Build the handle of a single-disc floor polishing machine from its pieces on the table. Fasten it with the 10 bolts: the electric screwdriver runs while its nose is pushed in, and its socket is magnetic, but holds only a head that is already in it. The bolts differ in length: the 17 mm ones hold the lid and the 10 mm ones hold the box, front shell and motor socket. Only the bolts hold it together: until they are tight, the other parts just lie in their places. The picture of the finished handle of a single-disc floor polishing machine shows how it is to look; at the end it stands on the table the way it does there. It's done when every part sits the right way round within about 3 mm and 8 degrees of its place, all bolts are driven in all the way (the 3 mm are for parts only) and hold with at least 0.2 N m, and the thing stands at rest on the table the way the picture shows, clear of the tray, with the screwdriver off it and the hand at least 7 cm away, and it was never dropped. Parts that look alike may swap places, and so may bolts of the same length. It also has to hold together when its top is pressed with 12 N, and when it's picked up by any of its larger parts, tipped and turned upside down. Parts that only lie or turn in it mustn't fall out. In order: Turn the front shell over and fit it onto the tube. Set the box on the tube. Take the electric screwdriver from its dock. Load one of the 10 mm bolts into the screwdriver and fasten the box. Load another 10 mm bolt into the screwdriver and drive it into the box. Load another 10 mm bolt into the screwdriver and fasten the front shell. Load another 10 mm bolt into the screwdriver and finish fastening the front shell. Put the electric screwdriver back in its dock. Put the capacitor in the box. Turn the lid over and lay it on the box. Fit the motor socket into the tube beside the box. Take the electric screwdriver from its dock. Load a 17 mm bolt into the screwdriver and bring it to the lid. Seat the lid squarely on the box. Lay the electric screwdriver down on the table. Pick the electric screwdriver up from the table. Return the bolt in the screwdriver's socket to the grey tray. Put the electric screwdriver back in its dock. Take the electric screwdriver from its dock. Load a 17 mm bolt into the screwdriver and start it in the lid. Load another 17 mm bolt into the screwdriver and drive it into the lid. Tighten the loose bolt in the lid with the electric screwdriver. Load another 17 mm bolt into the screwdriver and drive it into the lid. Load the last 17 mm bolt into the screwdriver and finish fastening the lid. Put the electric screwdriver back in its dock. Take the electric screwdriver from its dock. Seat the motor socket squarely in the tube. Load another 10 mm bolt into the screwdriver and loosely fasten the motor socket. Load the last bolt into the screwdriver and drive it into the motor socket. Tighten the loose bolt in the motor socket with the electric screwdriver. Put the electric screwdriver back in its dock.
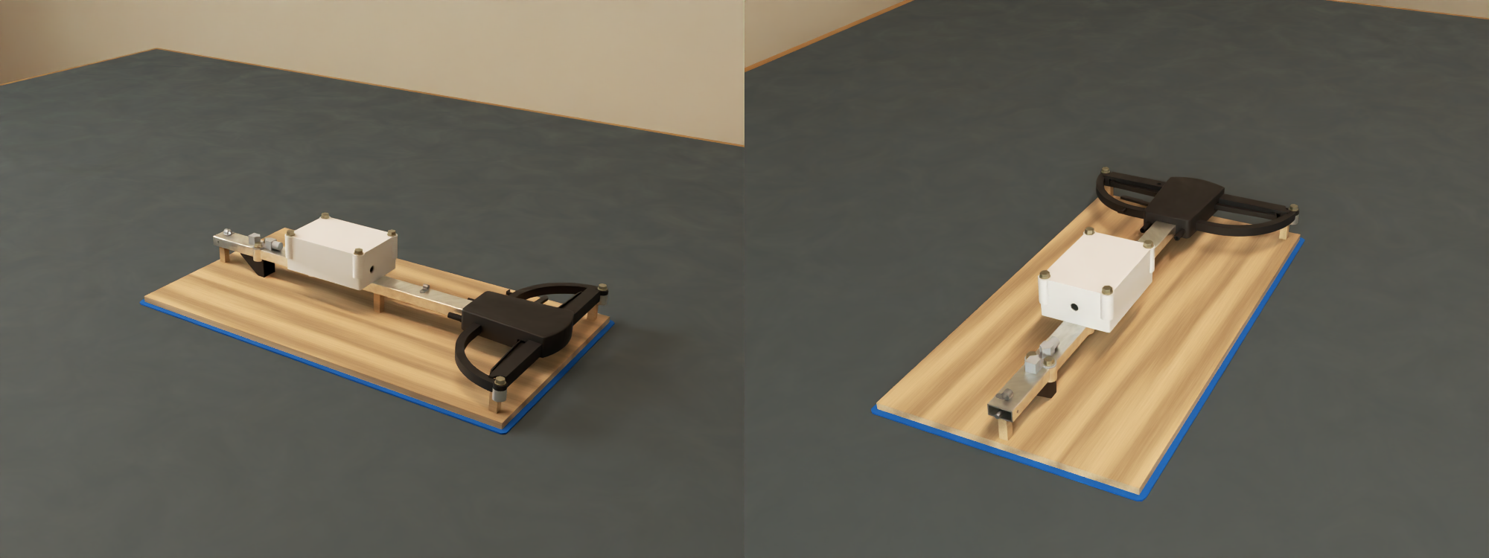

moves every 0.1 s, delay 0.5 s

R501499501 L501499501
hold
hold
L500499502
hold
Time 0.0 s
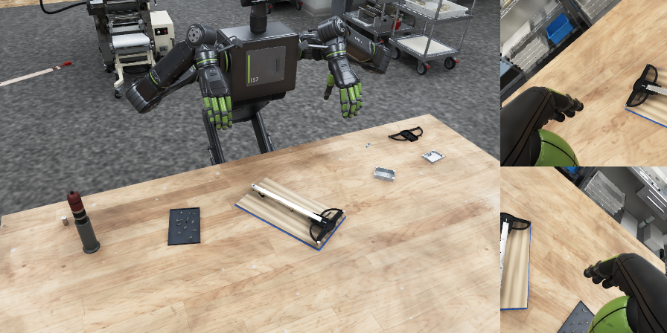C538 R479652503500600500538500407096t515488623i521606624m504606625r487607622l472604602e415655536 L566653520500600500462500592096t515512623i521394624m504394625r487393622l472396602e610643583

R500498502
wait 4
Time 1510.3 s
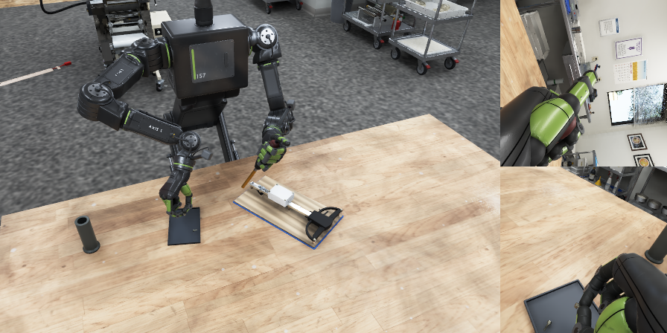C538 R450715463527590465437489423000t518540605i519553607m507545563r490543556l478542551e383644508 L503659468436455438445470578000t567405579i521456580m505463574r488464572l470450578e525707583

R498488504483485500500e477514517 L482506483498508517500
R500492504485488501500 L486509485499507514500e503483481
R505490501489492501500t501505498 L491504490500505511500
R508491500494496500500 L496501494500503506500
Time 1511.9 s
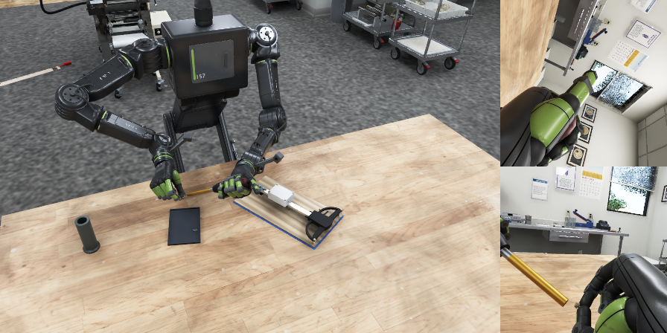C538 R450703464550566443477447418000t518541605i519553607m507545563r490543556l478542551e365651518 L487667451459423451487451586000t567405579i521456580m505463573r489464572l470450578e521697569

hold
hold
hold
hold
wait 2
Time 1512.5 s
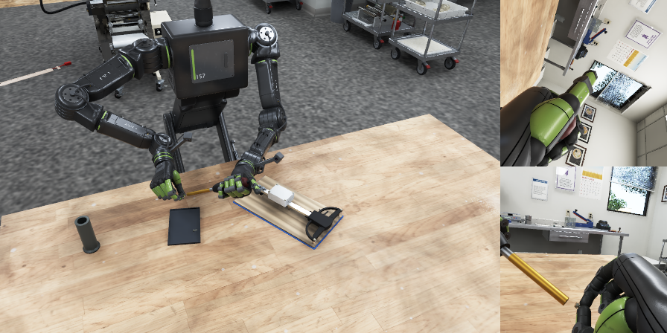C538 R450703464550566443477447418000t518541605i519553607m507545563r490543556l478542551e365651518 L488667451459423451487451586000t567405579i521456580m505463573r489464572l470450578e521697569

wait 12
Rt500504498
hold
hold
R501498502
R502497505500501501500
R503497508501503502500
R503496509502503502500
R503496508502503501500
hold
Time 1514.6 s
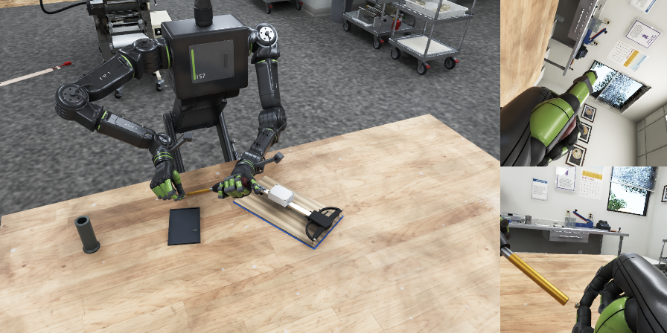C538 R450703464550566443477447418000t518541605i519553607m507545563r490543556l478542551e365651518 L488667451459423451487451586000t567405579i521456580m505463573r489464572l470450578e521697569

hold
hold
hold
hold
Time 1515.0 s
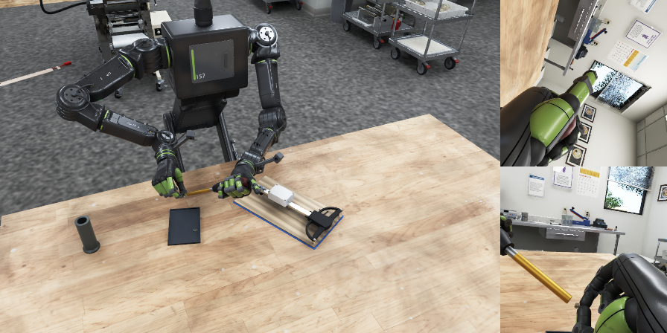C538 R451703467546568443476448418000t518541605i519553607m507545563r490543556l478542551e366651517 L488667451459423451487452586000t567405579i521456580m505463573r489464572l470450578e521697569

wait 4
R500498502
R501498502
R503497501
R505497499500500499500
R505497500
R503498501
R502498501
